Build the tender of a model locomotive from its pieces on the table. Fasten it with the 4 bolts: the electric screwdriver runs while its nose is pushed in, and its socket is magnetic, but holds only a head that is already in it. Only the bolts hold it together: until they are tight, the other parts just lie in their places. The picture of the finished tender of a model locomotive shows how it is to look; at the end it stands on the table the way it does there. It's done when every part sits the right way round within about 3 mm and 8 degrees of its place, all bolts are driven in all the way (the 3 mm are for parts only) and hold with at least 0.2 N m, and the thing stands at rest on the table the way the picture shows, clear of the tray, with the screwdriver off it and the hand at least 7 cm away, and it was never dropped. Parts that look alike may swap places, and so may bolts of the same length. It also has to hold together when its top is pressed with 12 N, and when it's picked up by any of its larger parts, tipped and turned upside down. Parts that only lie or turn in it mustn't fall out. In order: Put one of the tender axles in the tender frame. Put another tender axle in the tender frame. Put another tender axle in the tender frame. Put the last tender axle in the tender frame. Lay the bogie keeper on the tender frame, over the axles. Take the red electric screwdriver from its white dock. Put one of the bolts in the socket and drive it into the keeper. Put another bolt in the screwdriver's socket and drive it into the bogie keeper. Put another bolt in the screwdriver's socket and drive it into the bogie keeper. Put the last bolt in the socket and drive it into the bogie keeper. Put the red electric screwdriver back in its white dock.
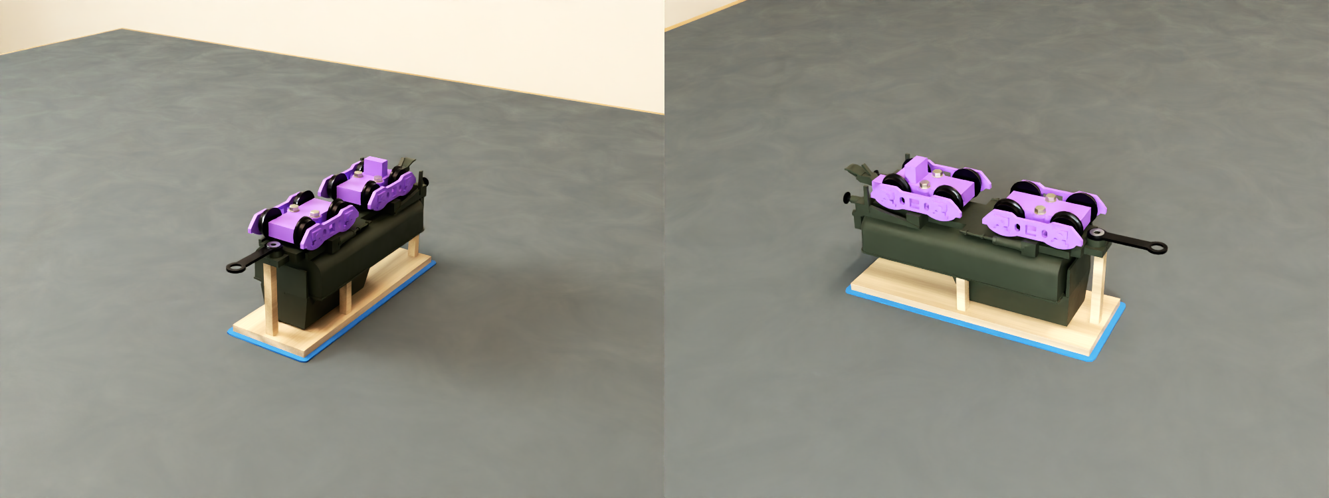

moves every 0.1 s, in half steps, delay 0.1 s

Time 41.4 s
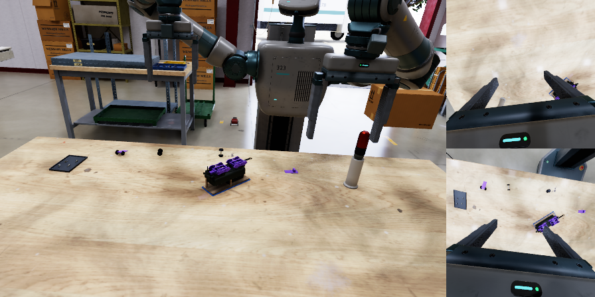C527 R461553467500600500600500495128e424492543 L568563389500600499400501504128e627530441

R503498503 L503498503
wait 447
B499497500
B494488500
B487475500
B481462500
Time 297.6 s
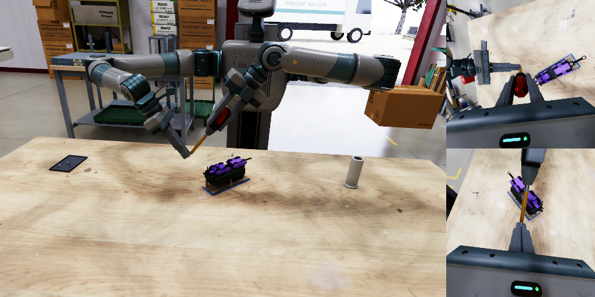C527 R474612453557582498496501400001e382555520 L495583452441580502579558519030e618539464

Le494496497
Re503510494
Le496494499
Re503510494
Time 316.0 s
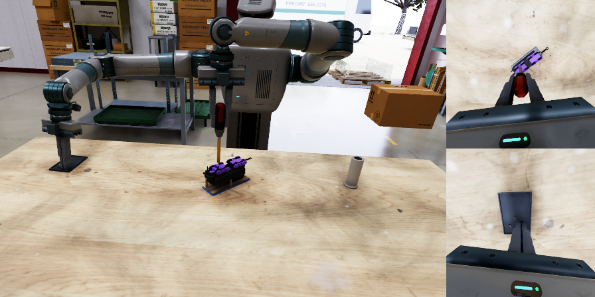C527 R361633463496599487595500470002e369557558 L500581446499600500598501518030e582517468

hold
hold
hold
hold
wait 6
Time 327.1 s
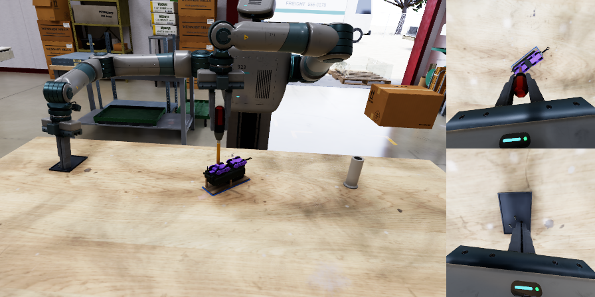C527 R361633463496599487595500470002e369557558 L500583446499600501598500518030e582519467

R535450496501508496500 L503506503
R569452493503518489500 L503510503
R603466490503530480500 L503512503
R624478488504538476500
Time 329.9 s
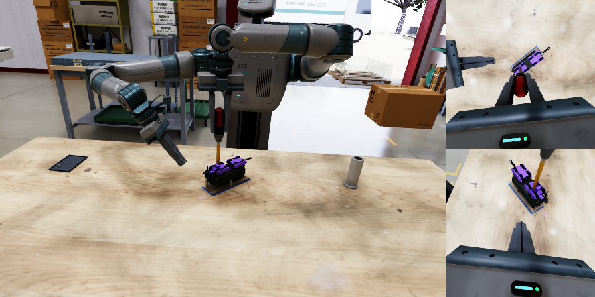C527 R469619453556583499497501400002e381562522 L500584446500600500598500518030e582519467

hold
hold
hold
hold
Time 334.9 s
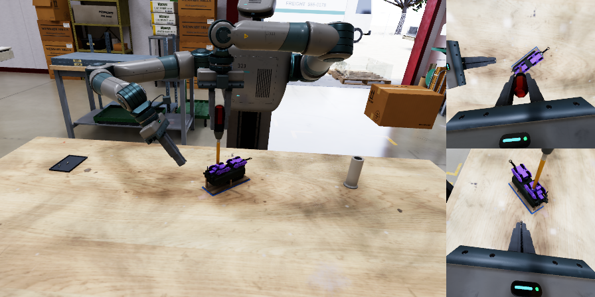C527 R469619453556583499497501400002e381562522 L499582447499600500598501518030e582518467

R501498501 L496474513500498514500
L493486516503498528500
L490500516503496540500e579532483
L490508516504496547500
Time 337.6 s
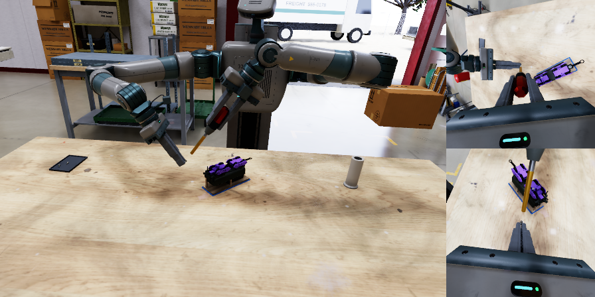C527 R469619453556583499497501400002e381563522 L494582452444583503580554525030e615537464

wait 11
R503494503500500500492
R508486503
R514478503
R517472503
R518474504
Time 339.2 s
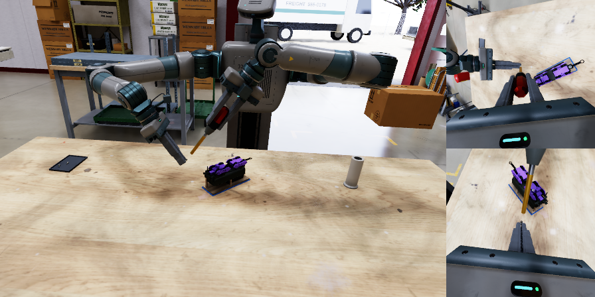C527 R471617453556583499497501400002e381562521 L494582452444583503580554525030e615537464

R516478504
R514484503
R510486501
R507486501
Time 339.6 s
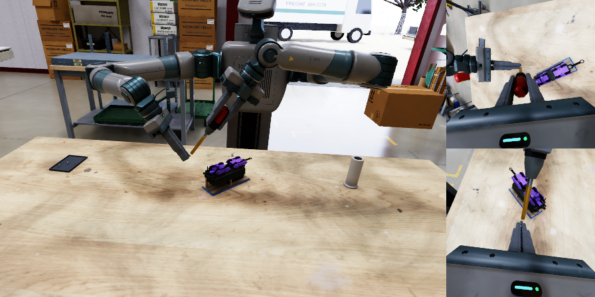C527 R473613453556583499497501400002e382561520 L494582452444583503580554525030e615537464

R504488501
R504490501
hold
hold
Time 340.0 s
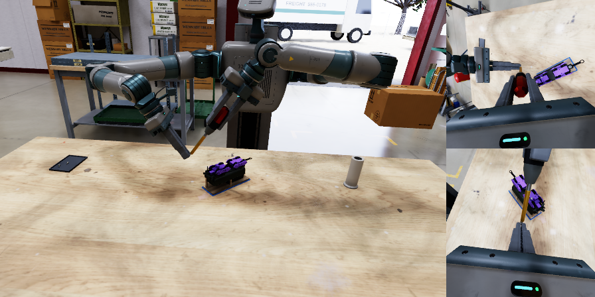C527 R473612453556583499497501400002e382560520 L494582452444583503580554525030e615537464

hold
hold
R501496501
hold
hold
R504496501
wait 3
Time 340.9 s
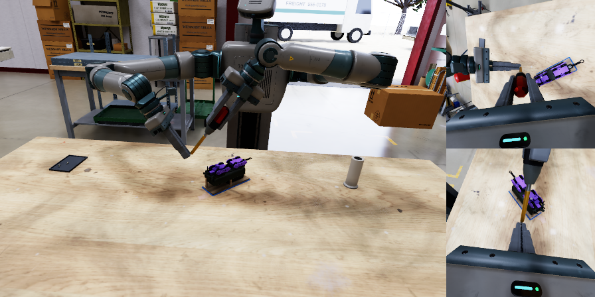C527 R474612453556583499497501400002e382560520 L494582452444583502580554525030e615536464

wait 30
R503498500
R501500499
hold
R501500501
hold
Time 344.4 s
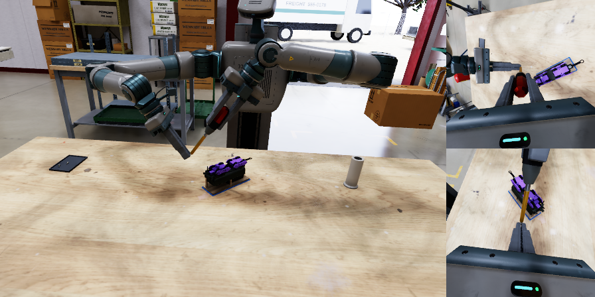C527 R474612453556583499497501400002e382561519 L494582452444583503580554525030e615537464

hold
R503496503
hold
R504496504
hold
R503496503
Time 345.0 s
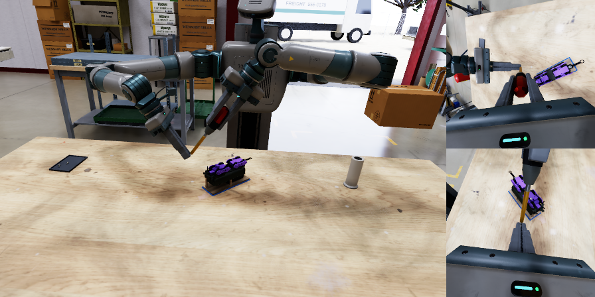C527 R474612453556583499497501400002e382560519 L494582452444583503581554525030e615537464

L501496501499500501500
R501494501
hold
hold
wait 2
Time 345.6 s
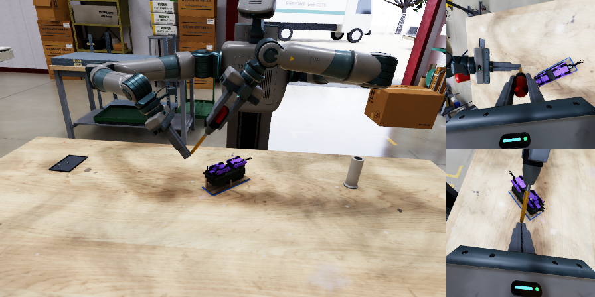C527 R474612453556583499497501400002e382560519 L494582452443582503580554524030e615537464

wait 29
L501498501501496501500
L501498501508484500500
L500498503518472499500
L500498503524464499500
L500498503525460500500
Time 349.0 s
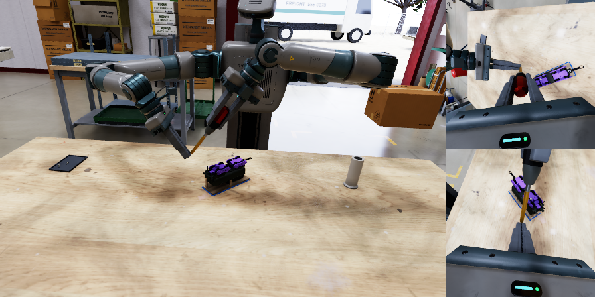C527 R474612453556583499497501400002e382560519 L494582452444583503576551540030e615536464

L503498503525460500500
L503498503525460500500e500488500
L501498501527460499500
L501498501527460499500
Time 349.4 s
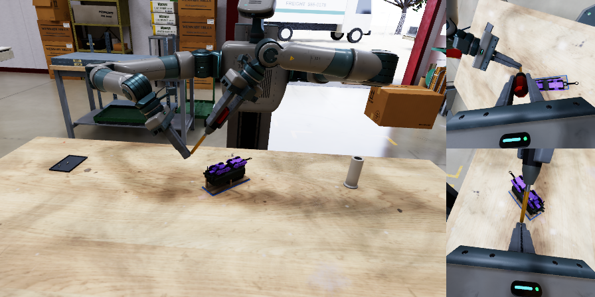C527 R474611453556583499497501400002e382559519 L494582452443582502563542565030e616534464

L501498501527460499500
L503496500527460499500
L503494500527460499500
L503494500527460499500e497486503
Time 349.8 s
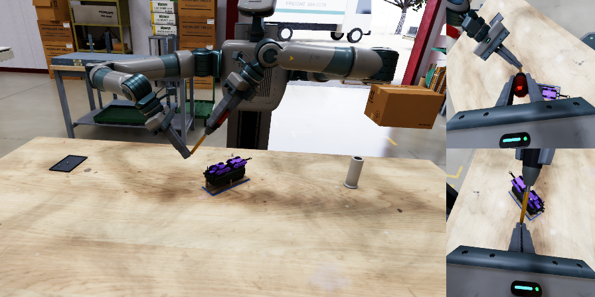C527 R474611453556583499497501400001e382559520 L494582452443582502545529584030e615533464

L501496501524460499500
L501496501524460499500
L504496501524460499500
L504498501521464499500
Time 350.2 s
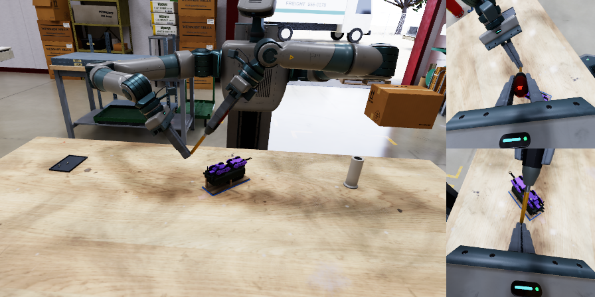C527 R474611453556583499497501400002e382560520 L494582452443582502523514596030e615530465

L504498501506488500500
L504498501492512500500
L504496501487518499500
hold
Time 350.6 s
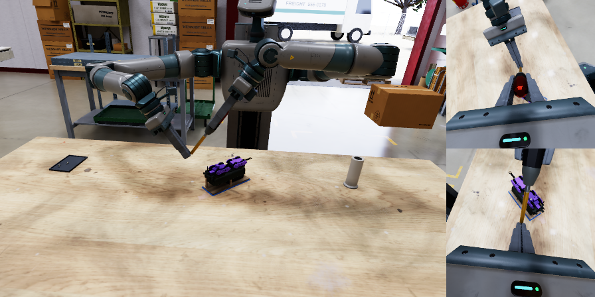C527 R474611453556583499497501400001e382560519 L494582452443582502523513596030e616531465

hold
hold
hold
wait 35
R501500501500500500514
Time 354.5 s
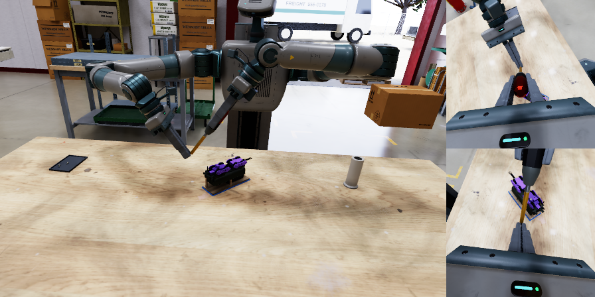C527 R474611453556583499497501400002e382560520 L494582452443582502524514596030e616531465

R500500503500500500506
R500500503499500501506 L501496501
L500496503499500501500
R499500501
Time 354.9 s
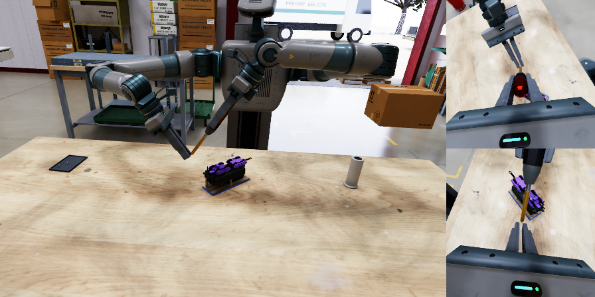C527 R474612453556583498497500400009e382560520 L494582452444583501524515596030e615530465

R496506501 L501496504
R486514500 L504490501
R467520501 L511472494500500497500
R449520503503504500500 L518460487500500489500
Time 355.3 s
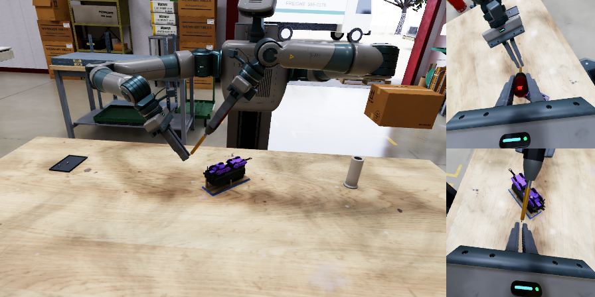C527 R471614453556583498497500400009e382561521 L495581452444583501524515596030e616530465

R436518507510516501500 L523464486500500472500e455444509
R434514507517530503500 L523478486498502456500
R435510509525546506500 L520486483497500446500
R436506507531558506500 L518488479496500445500
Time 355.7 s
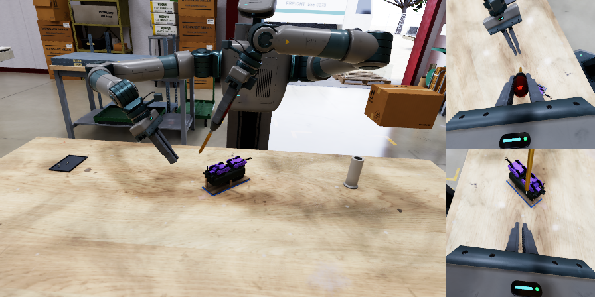C527 R460617454554584497481509402009e378561528 L498577449463593501527509596030e605519466

R439504507534564506500e487482530 L520490477497500443500
R438502509534566506500 L520494475497500449500
R439502507534566506500 L516502479497500460500
R438504509533566504500 L511516483497500475500
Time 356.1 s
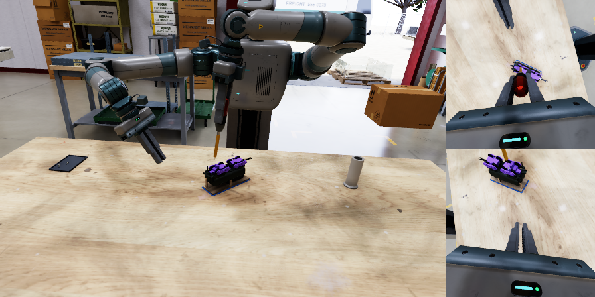C527 R448618455550586494445526421009e375558534 L501576444494600501529501596030e586511468

R441502506531566503500 L508522491
R439498507530566504500 L508520497
R438500506528566503500 L506512503
R436500507528568503505
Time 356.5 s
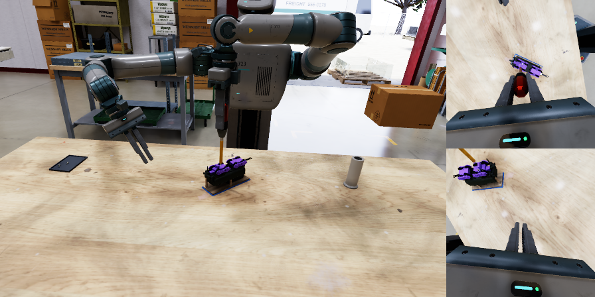C527 R437619456545589491419537455009e373557540 L502580443499600500529501596030e583512468

R438502509528568500500
R439500510528568500497
R439500510525568500500
R438500509525568500500
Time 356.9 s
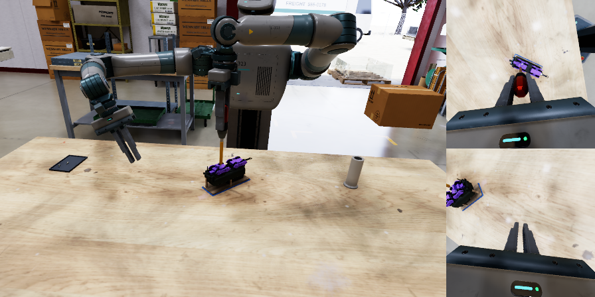C527 R426619457541590488409541499011e372555545 L502580443499600500529501596030e583512468

R438500509524570499500
R441500509524570499500
R441500509523570497500
R439498507523570497500
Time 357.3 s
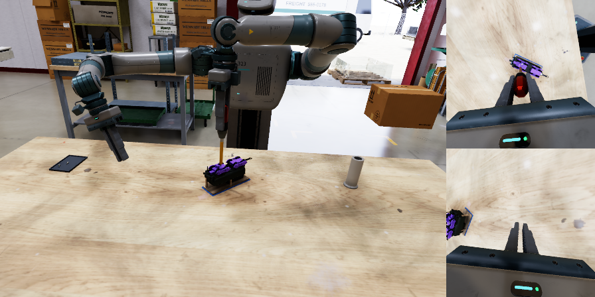C527 R415620458537592485419540542011e370555551 L502580443499600500529501596030e583512468

R439496507520570497500
R439496507520570497500
R439496507518570496500
R436498507518572493500
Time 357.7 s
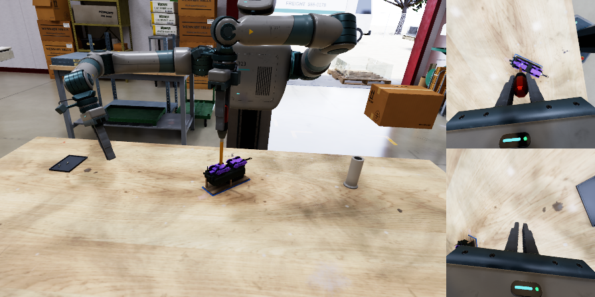C527 R404619459532593481446534577011e369554555 L502580443499600500529501596030e583512468

R435500506517572494500
R436502504516572493504
R436502504516570493500
R436502504514572491497
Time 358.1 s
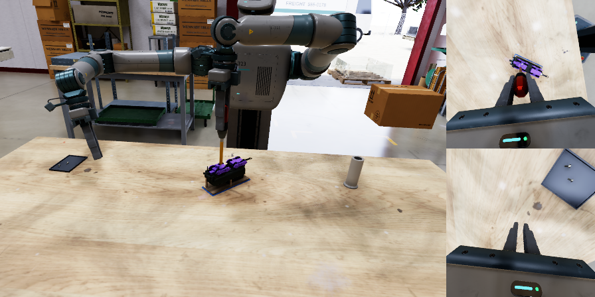C527 R393620459527594478486527595015e369553559 L502580443499600500529501596030e583512468

R436502507514572491500
R438504509513572490500
R438504509513572490500
R439504507510572490500
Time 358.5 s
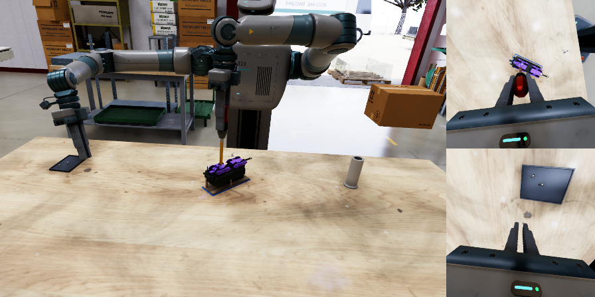C527 R381621460523594475530518594012e368553562 L502580443499600500529501596030e583512468

R441504506510572490500
R442504507508572489504e499508510
R439502507507572487500
R438500506507572487497
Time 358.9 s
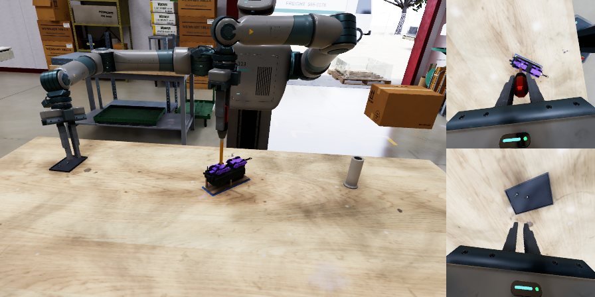C527 R370623460517594471568509572016e368554565 L502580443499600500529501596030e583513468

R438500506506572486500
R442504504504564487500
R445514507504550490500
R455522506503532494500
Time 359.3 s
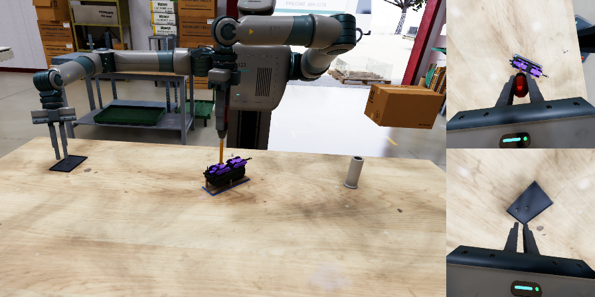C527 R359624461513594468591501540013e368554566 L502580443499600500529501596030e583513468

R473530507
R490528504
R499516501
hold
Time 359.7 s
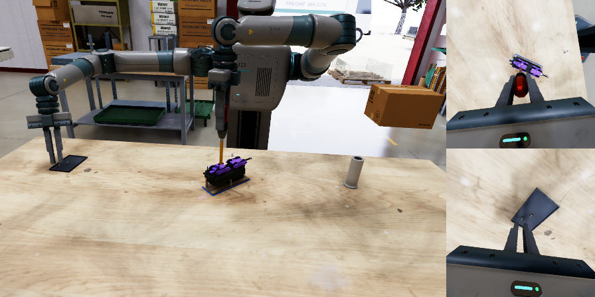C527 R355629461512594468594499534013e368555566 L502580443499600500529501596030e583513468

hold
hold
hold
hold
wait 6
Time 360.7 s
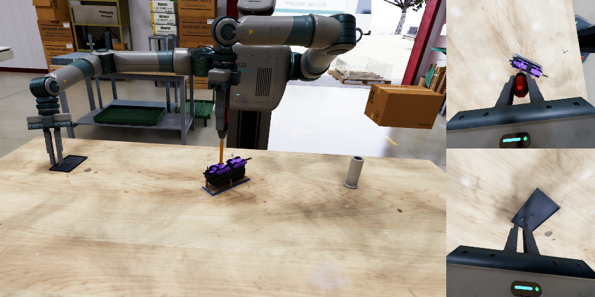C527 R355629461512594468594500534013e368555566 L502580443499600500529501596030e583513468

hold
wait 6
R503498503500502500500
R501502501499506501500
R500504503499510501500
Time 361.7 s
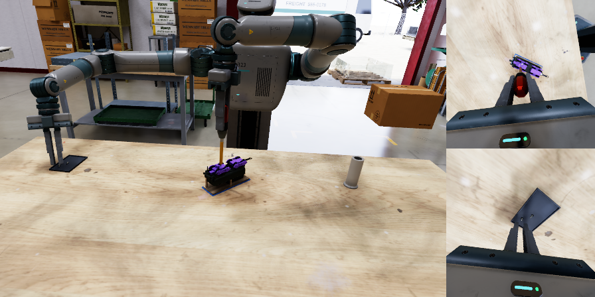C527 R355629461511594468594500533013e368555566 L502580443499600500529501596030e583513468

R500506503499512501500
R500508503500512500500
R501506501
R503504500
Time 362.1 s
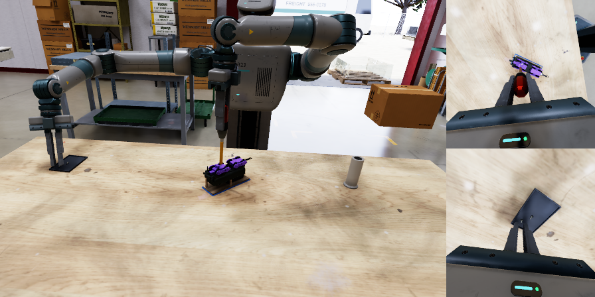C527 R355631461509594467596500527013e368555567 L502580443499600500529501596030e583513468

R503502500
R503502503
R503502503
R503502503
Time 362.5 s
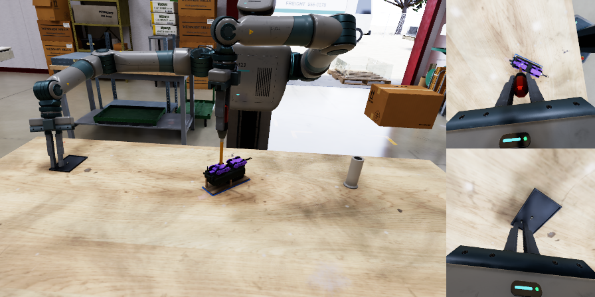C527 R355632461509594467596500527013e368555567 L502580443499600500529501596030e583513468

R503502503
R501504501
R501504501
R501506501
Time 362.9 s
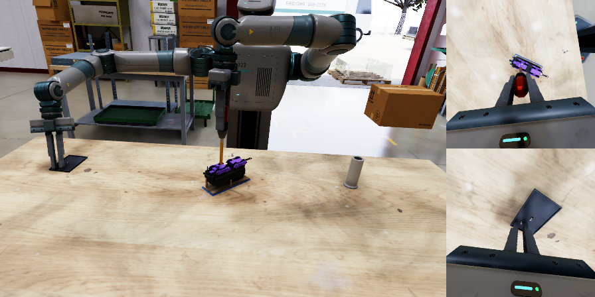C527 R355633461509594467596500527013e368555567 L502580443499600500529501596030e583513468

R501498501
hold
hold
hold
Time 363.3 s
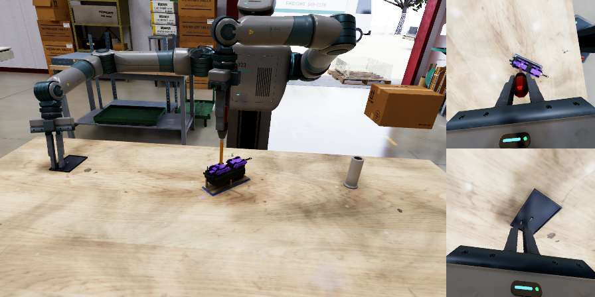C527 R355633461509594467596500527013e368555567 L502580443499600500529501596030e583513468

hold
hold
hold
hold
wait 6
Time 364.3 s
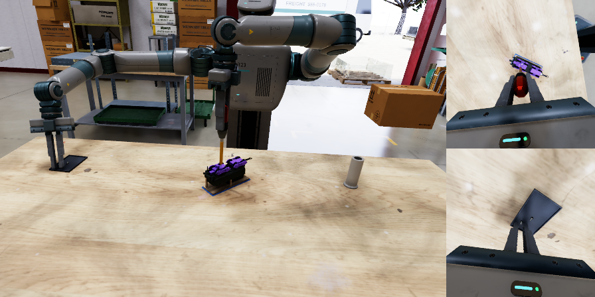C527 R355633461509594467596500527013e368555567 L502580443499600500529501596030e583513468

hold
hold
hold
hold
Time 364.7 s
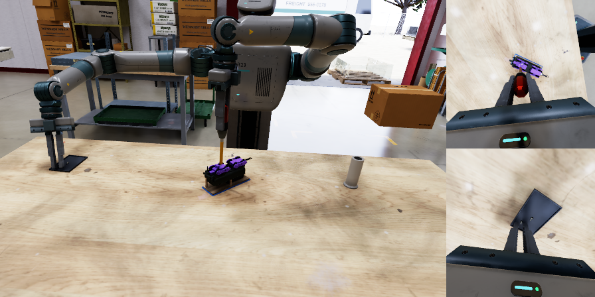C527 R355633461509594467596500527013e368555567 L502580443499600500529501596030e583513468

R501498501500500500497
R500496503
hold
R500496503500500500497
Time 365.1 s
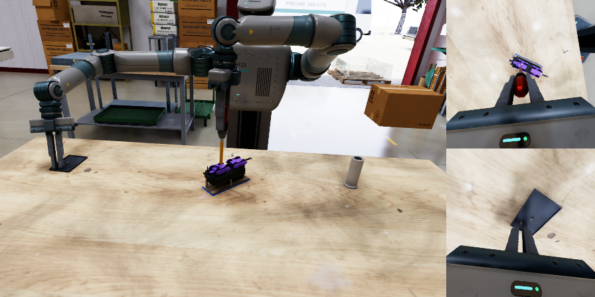C527 R355633462509594467596500527009e368555567 L502580443499600500529501596030e583513468

hold
R503496503499500501504
hold
R503498503
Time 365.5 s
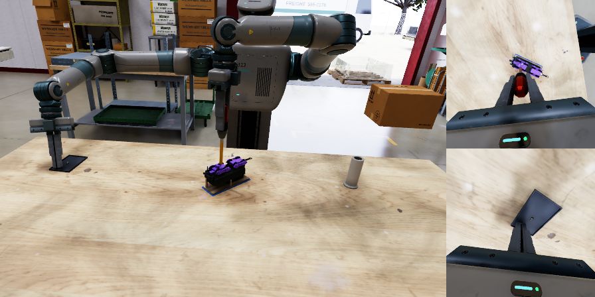C527 R355632462509594467596500527004e368555567 L502580443499600500529501596030e583513468

R501498501500500500500
hold
R501498501
hold
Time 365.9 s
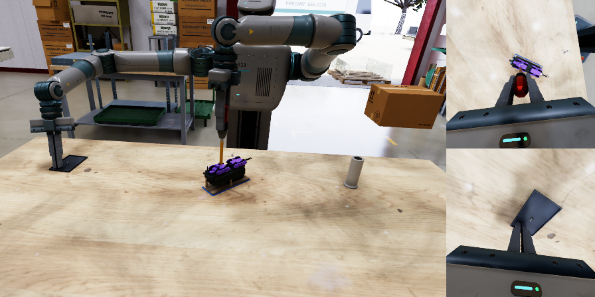C527 R355633462509594467596500527004e368555567 L502580443499600500529501596030e583513468

R501498501500500500497
hold
hold
hold
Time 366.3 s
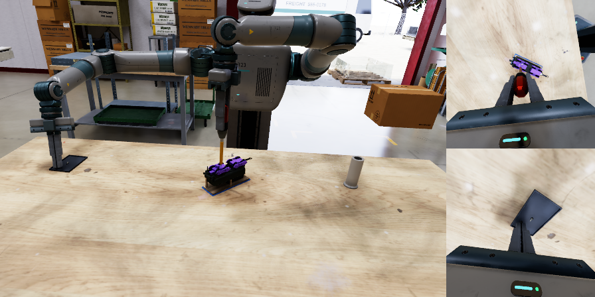C527 R355633462509594467596500527002e368555567 L502580443499600500529501596030e583513468

hold
R501498501500500500506
hold
hold
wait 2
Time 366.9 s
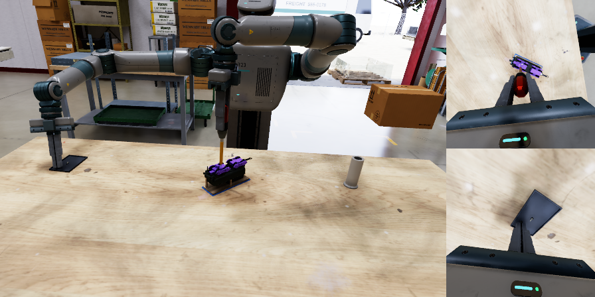C527 R355633462509594467596500527002e368555567 L502580443499600500529501596030e583513468

hold
hold
hold
hold
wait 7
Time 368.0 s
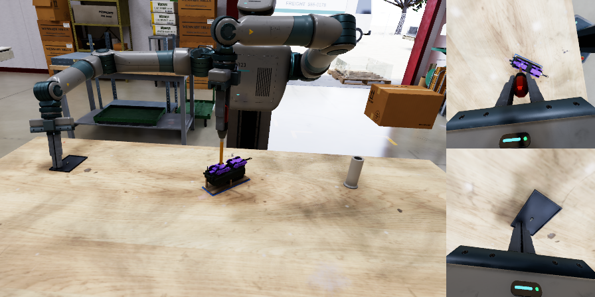C527 R355633462509594467596500527002e368555567 L502580443499600500529501596030e583513468

hold
hold
hold
hold
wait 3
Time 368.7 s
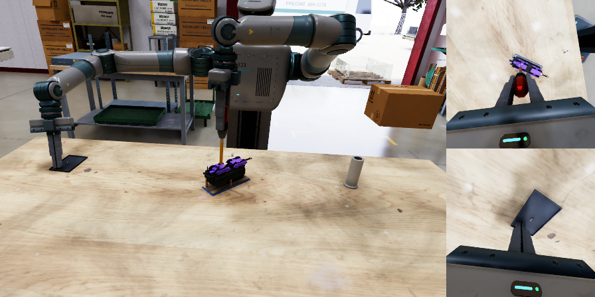C527 R355633462509594467596500527002e368555567 L502580443499600500529501596030e583513468

hold
hold
hold
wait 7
L503500503
